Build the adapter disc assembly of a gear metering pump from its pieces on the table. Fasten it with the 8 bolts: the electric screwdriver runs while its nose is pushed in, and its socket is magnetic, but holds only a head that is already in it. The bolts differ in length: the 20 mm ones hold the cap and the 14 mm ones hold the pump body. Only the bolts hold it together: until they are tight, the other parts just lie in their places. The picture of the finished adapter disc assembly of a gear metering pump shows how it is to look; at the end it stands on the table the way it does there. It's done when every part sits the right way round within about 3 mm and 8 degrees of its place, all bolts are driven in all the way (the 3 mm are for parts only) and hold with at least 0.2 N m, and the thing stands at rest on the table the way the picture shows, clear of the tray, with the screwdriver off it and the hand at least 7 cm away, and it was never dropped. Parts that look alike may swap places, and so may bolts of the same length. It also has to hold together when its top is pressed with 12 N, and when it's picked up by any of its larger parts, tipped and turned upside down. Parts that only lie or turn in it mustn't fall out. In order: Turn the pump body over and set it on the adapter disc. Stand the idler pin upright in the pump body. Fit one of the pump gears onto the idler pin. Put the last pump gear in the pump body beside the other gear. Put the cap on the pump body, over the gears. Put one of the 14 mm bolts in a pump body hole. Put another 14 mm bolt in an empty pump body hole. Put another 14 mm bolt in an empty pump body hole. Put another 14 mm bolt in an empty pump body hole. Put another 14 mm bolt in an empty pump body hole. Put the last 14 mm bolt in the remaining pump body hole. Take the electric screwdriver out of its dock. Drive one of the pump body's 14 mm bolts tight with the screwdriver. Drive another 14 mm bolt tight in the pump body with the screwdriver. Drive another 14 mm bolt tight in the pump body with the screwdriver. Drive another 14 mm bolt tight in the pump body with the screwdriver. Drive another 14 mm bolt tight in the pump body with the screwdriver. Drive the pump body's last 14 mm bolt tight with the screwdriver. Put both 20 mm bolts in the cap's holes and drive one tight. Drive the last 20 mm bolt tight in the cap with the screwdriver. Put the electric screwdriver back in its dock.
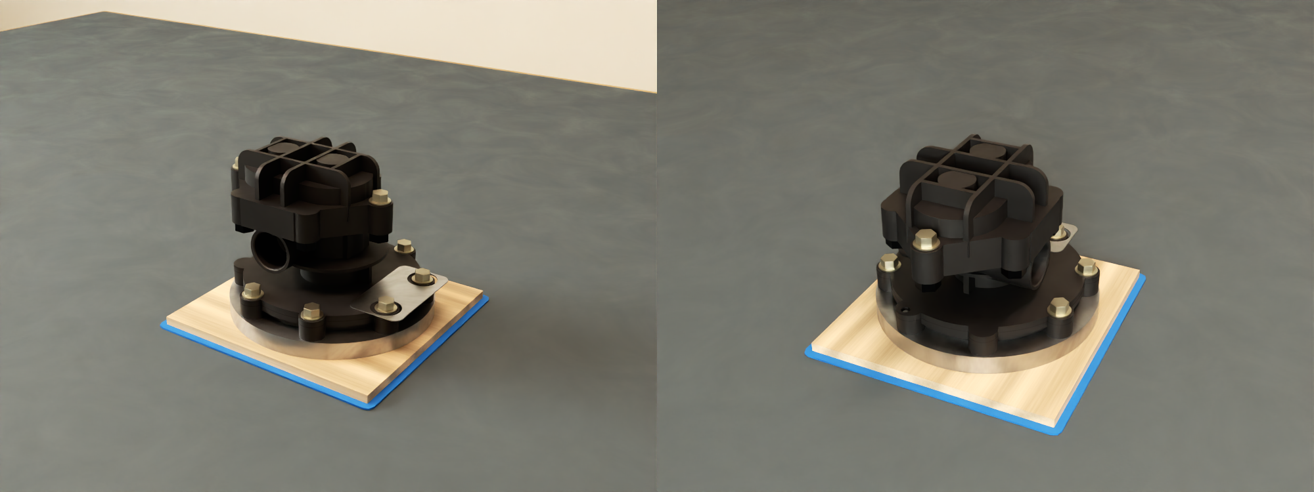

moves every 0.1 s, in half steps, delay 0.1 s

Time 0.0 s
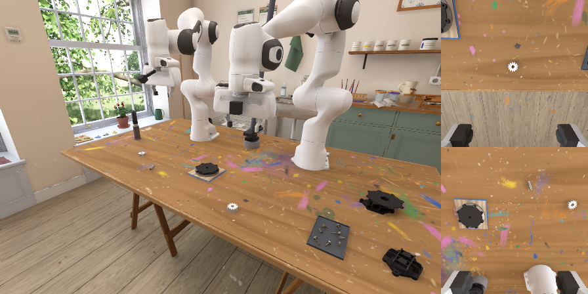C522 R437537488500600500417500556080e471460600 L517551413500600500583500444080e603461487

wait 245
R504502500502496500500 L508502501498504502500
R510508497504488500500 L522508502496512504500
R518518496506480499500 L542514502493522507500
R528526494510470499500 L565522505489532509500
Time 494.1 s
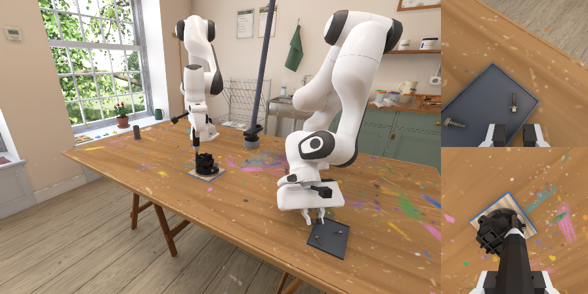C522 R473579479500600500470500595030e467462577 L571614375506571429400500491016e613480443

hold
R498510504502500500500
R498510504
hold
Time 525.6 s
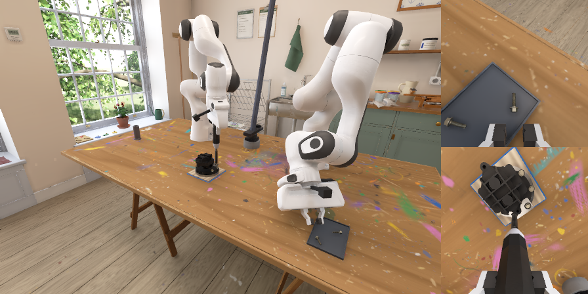C522 R496577482500600500470500595030e471462579 L571614375506571429400500491016e613480443

R500508500
R500508500
hold
R500508502
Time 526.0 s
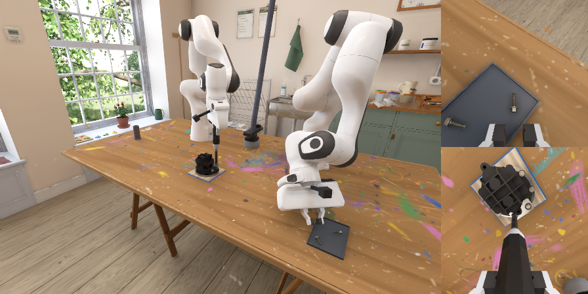C522 R495578482500600500470500595030e471462578 L571614375506571429400500491016e613480443

hold
R500510502
hold
hold
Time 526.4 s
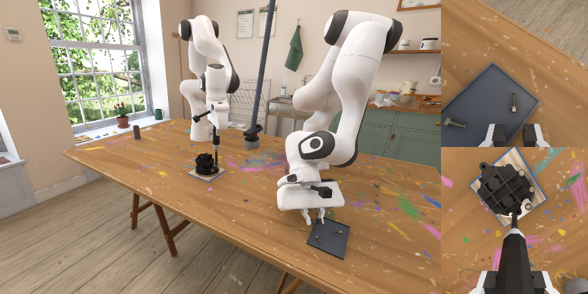C522 R496578482500600500470500595030e471462578 L571614375506571429400500491016e613480443

R500506502
hold
R500508504
R498508504
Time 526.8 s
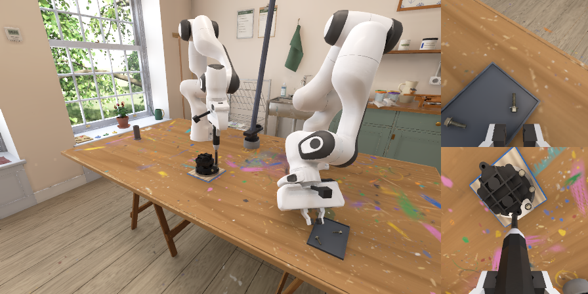C522 R496579482500600500470500595030e471462578 L571614375506571429400500491016e613480443

hold
R500508502
R500508502
R498508502
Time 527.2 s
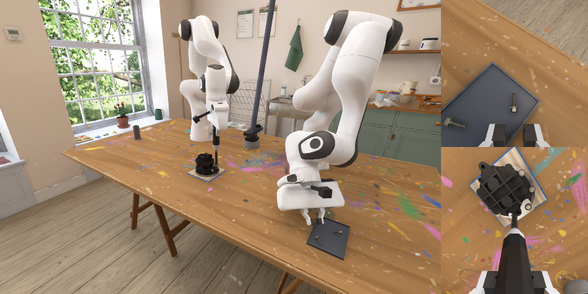C522 R495579482500600499470501595030e471462578 L571614375506571429400500491016e613480443

R498510502
hold
R500510502
hold
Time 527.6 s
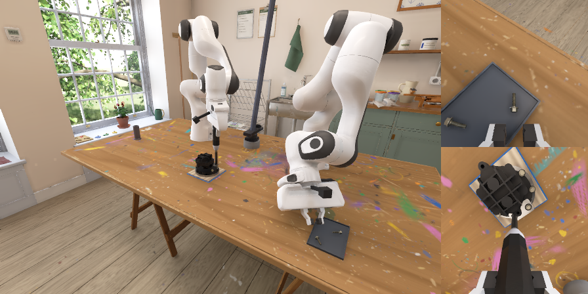C522 R495580482500600499470501595030e471462577 L571614375506571429400500491016e613480443

R500510502
hold
R500510502
R500510502
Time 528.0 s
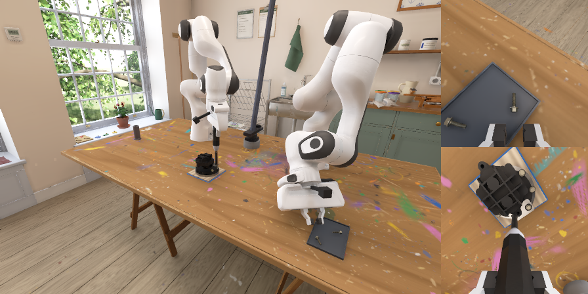C522 R495580482500600500470500595030e471462577 L571614375506571429400500491016e613480443

R500512502
hold
R500512502
R500512502
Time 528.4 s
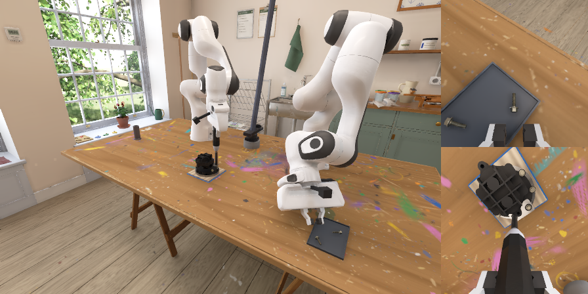C522 R496580482500600500470500595030e471463577 L571614375506571429400500491016e613480443

hold
hold
hold
R500512502
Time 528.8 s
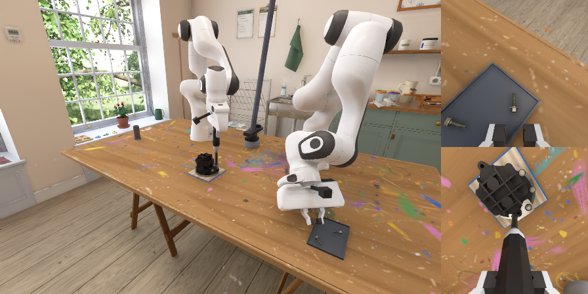C522 R496580482500600500470500595029e470463576 L571614375506571429400500491016e613480443

hold
hold
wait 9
R500508502
R500502502
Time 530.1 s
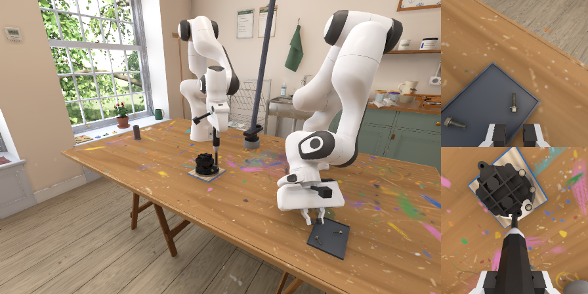C522 R496580482500600500470500595030e470463576 L571614375506571429400500491016e613480443

R500494502
R500486502
R504480500
R511470489
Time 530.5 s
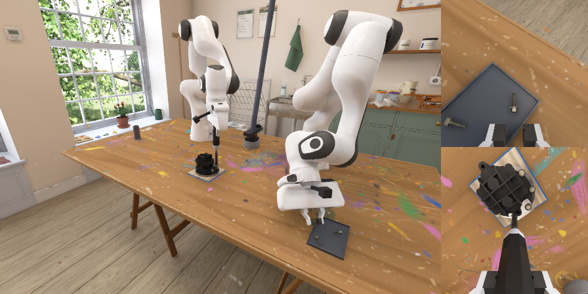C522 R495579482500600499470501595030e471462578 L571614375506571429400500491016e613480443

R514472477
R509484467
R503494464
R495500468
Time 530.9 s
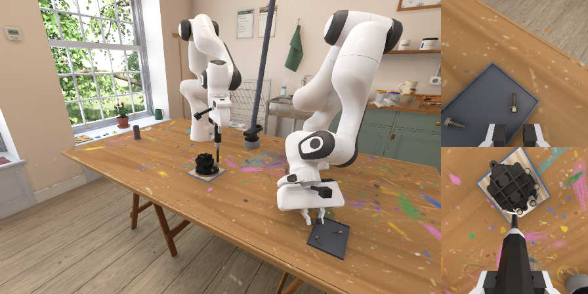C522 R498575478500600500470500595030e471463577 L571614375506571429400500491016e613480443

R492502479
R495500488
hold
hold
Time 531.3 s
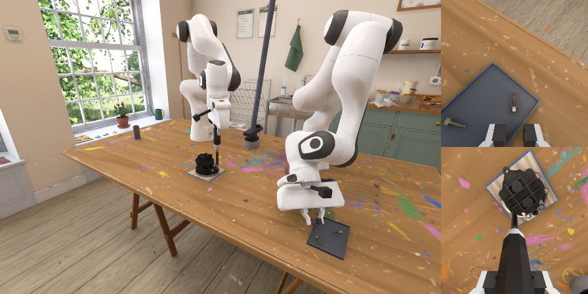C522 R497575473500600500470500595030e469464572 L571614375506571429400500491016e613480443

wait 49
R500502500
R502506498
R502510498
R500508496
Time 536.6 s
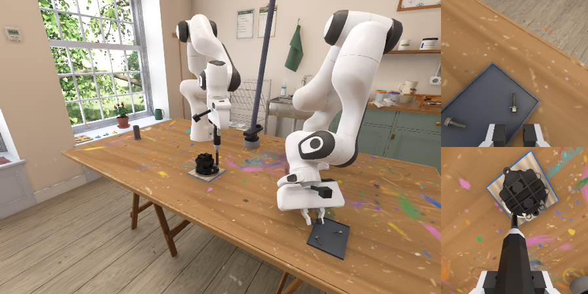C522 R497576473500600500470500595030e469464571 L571614375506571429400500491016e613480443

R500506498
R500506498
R500506500
R500508500
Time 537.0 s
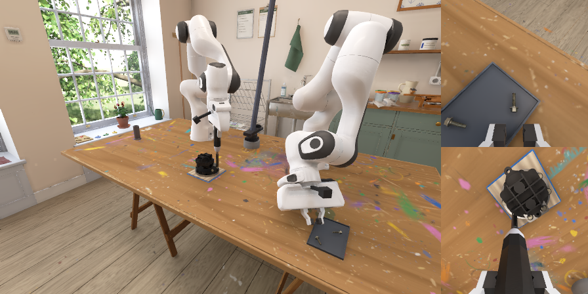C522 R497577473500600500470500595030e468464570 L571614375506571429400500491016e613480443

R500508500
hold
R498508500
R500508502
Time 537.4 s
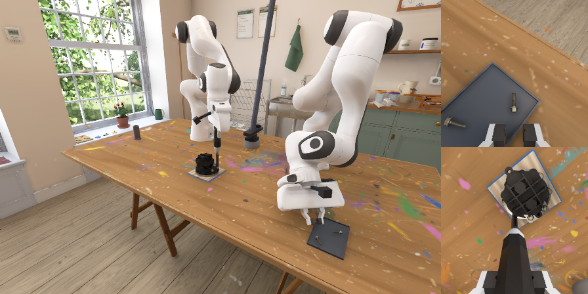C522 R497578472500600500470500595030e468465569 L571614375506571429400500491016e613480443

R502510504
R502510504
hold
R498508500
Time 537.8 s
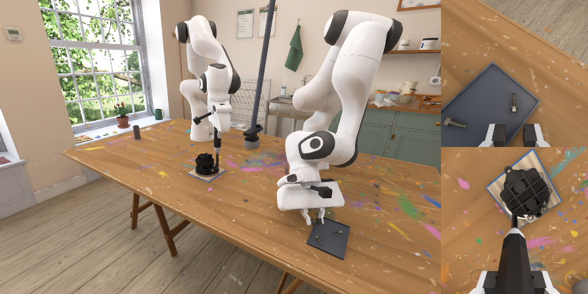C522 R497578472500600500470500595030e468465569 L571614375506571429400500491016e613480443

hold
R500506502
R500506502
R500508504
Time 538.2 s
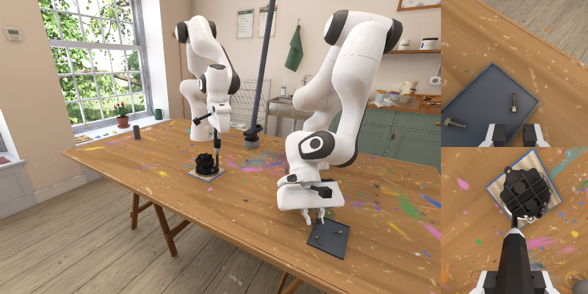C522 R497579472500600500470500595030e468465569 L571614375506571429400500491016e613480443

R498508502
R498508502
R498508502
hold
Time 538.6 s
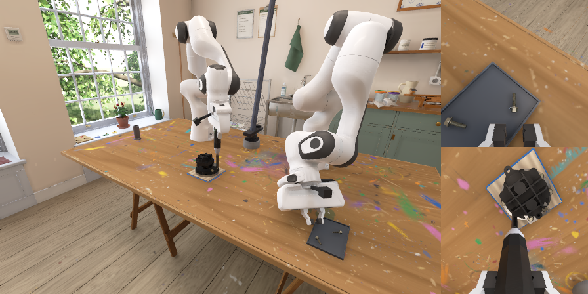C522 R497579473500600500470500595030e468465569 L571614375506571429400500491016e613480443

R500508502
R500510502500500500500
hold
hold
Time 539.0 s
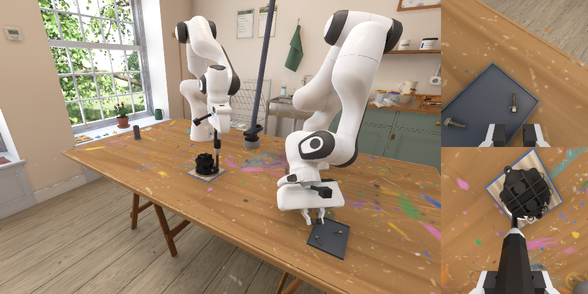C522 R497579473500600500470500595030e468465569 L571614375506571429400500491016e613480443

R500508500
R500510500
hold
R500510502
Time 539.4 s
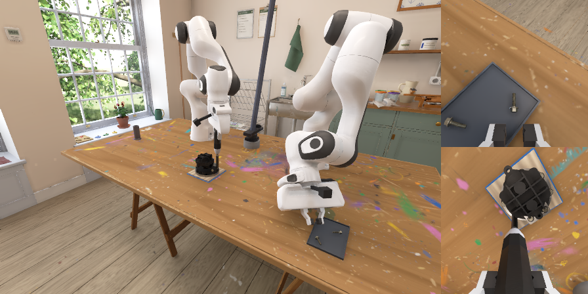C522 R497580473500600500470500595030e468465568 L571614375506571429400500491016e613480443

R498510502
R498510502
R498510502
R500512502
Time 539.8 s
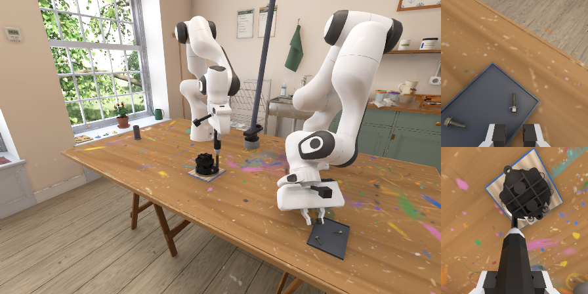C522 R497580473500600500470500595030e468465568 L571614375506571429400500491016e613480443

hold
hold
hold
hold
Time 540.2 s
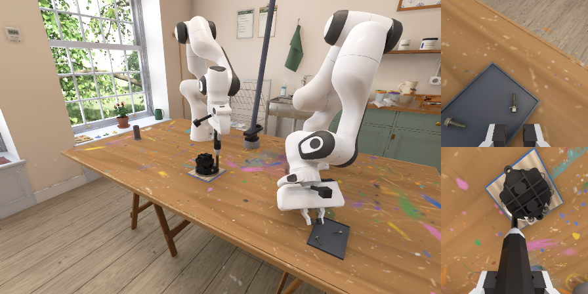C522 R497580473500600500469500595030e468465568 L571614375506571429400500491016e613480443

hold
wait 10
R500508502
R500500502
R500488502
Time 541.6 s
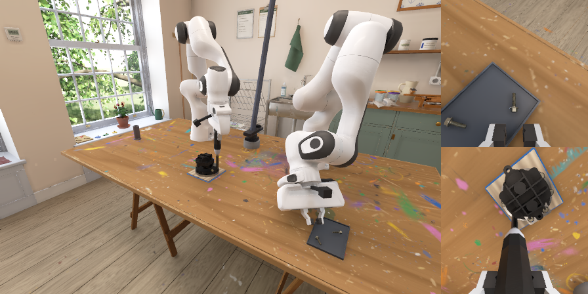C522 R497580473500600500470500595030e468465568 L571614375506571429400500491016e613480443

R500474500
R495466490
R487470469
R477486460
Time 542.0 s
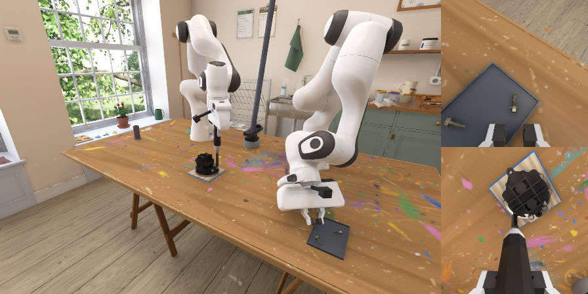C522 R497576472500600499469501595030e468464571 L571614375506571429400500491016e613480443

R471498468
R475500484
R486500495
hold
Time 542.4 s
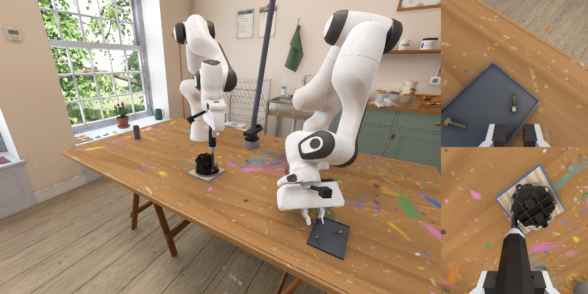C522 R491575466500600500470500595030e466466567 L571614375506571429400500491016e613480443

hold
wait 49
R500502498
R499506494
R499508494
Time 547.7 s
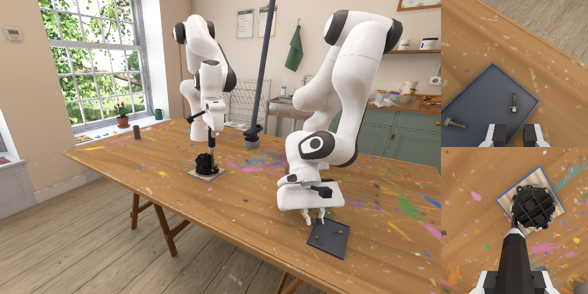C522 R491575465500600500470500595030e466466567 L571614375506571429400500491016e613480443

R502508496
R502508498
R500508500
R500506500
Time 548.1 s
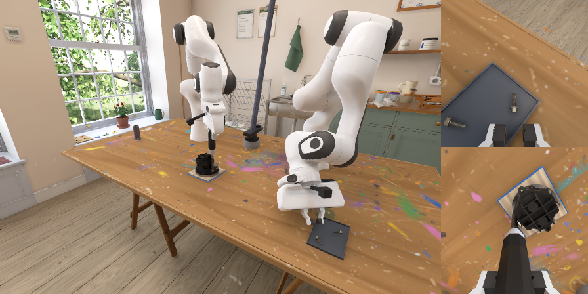C522 R491577465500600500470500595030e465467565 L571614375506571429400500491016e613480443

R500506500
R500508500
hold
R500508502
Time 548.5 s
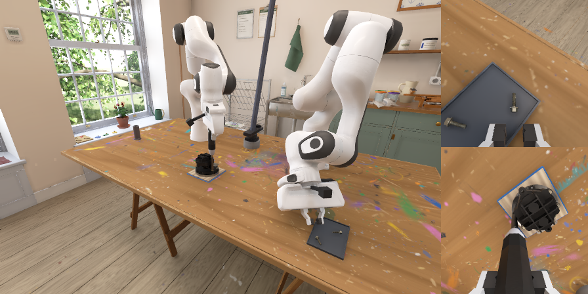C522 R491577464500600500470500595030e465467564 L571614375506571429400500491016e613480443

R500508502
hold
R504508502
R504510502
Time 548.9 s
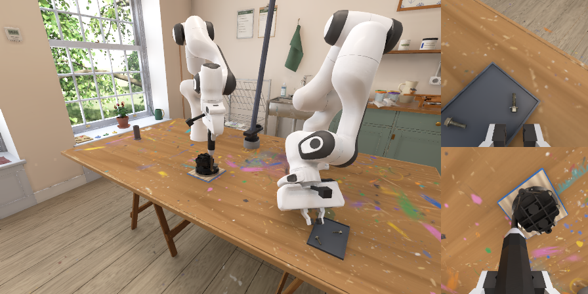C522 R491578464499600500470500595029e465467564 L571614375506571429400500491016e613480443

R502510504
hold
R502510504
hold
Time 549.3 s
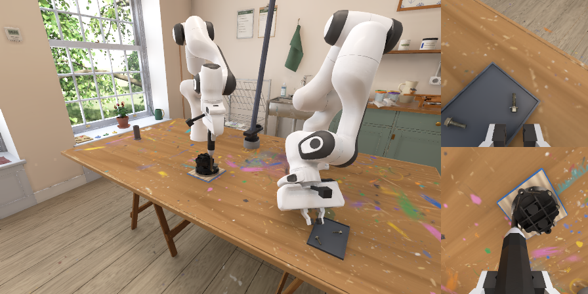C522 R491578465499600500470500595030e465467564 L571614375506571429400500491016e613480443

R502512502
R502512502
R502514502
hold
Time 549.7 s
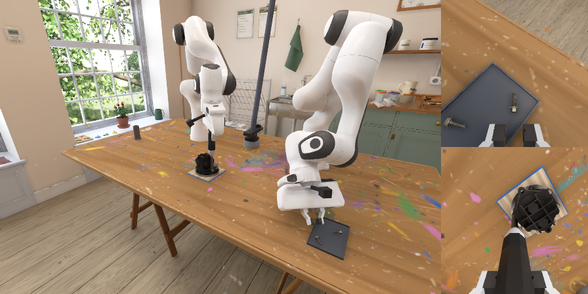C522 R491578465500600500470500595030e465467564 L571614375506571429400500491016e613480443

R500516502
hold
hold
R500518502
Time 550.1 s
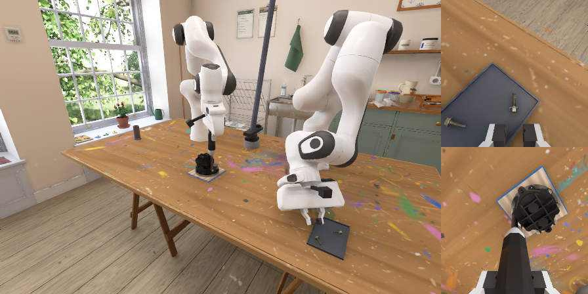C522 R491578465500600500470500595030e465467564 L571614375506571429400500491016e613480443

hold
R498520500
R498512500
hold
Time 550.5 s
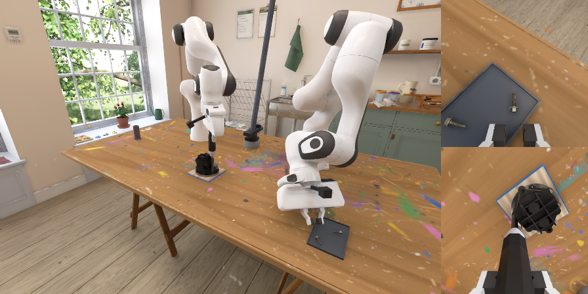C522 R491579465501600501470499595030e465467563 L571614375506571429400500491016e613480443

R498512500
R498514500
hold
R498514502
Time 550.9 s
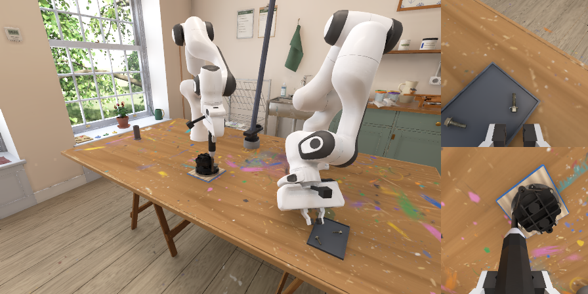C522 R491580464501600501470499595030e465468563 L571614375506571429400500491016e613480443

R498516502
hold
hold
hold
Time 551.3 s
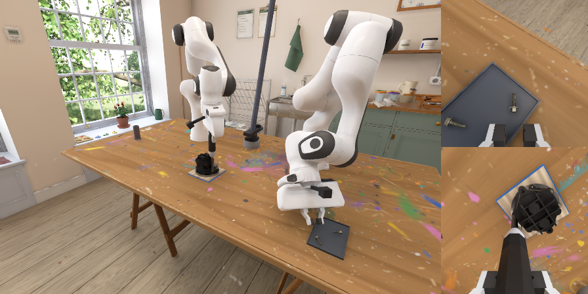C522 R491580465501600501470500595030e465468562 L571614375506571429400500491016e613480443

hold
hold
hold
hold
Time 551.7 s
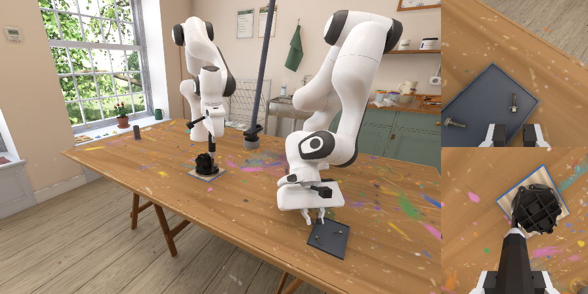C522 R491580465501600501470500595030e465468562 L571614375506571429400500491016e613480443

hold
hold
hold
hold
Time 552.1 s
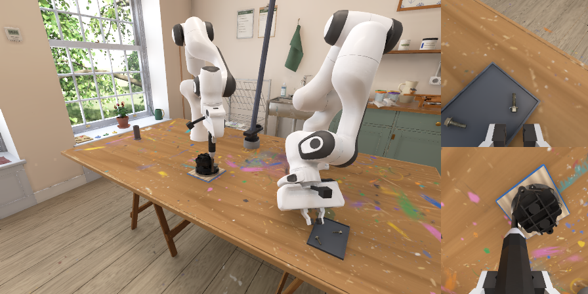C522 R491580465501600501470500595030e465468562 L571614375506571429400500491016e613480443

hold
hold
hold
hold
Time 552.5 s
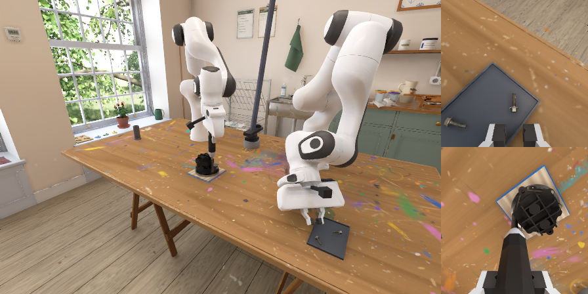C522 R491581465501600500469500595030e465468562 L571614375506571429400500491016e613480443

hold
hold
hold
R500510502
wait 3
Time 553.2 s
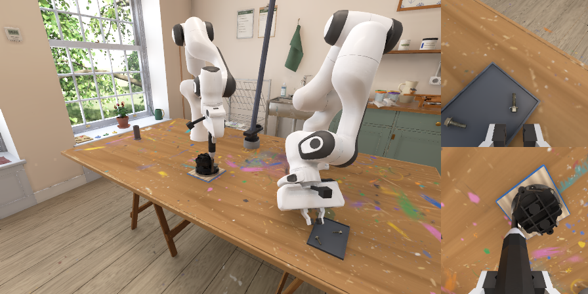C522 R491581465500600500470500595030e465468562 L571614375506571429400500491016e613480443

hold
hold
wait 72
R498504500 L502504496
R498488500 L501514488500498500500
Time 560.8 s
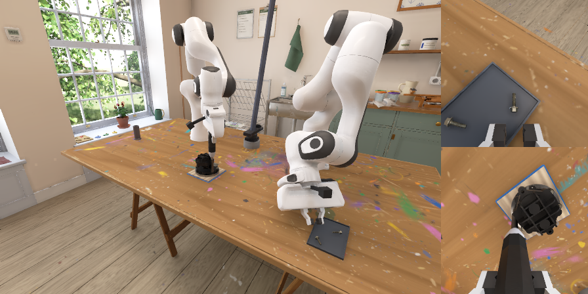C522 R491581465500600500470500595030e465468562 L571614375506571429400500491016e613480443

R498466498 L502522480
R500446500 L500526478
R502428500 L500522480
R502426500 L501518484
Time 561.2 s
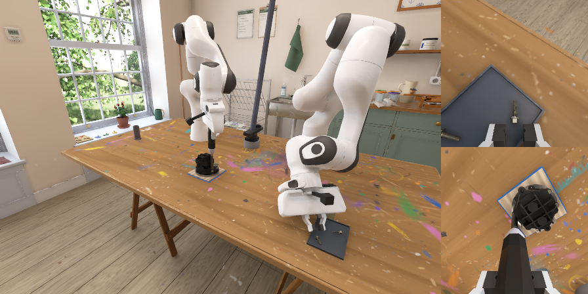C522 R491575465500600500470501595030e466466566 L572618372507571430401500490016e614483439

R500430500 L501512488
R500430498 L501508494
R500436498 L500504498
R500448498
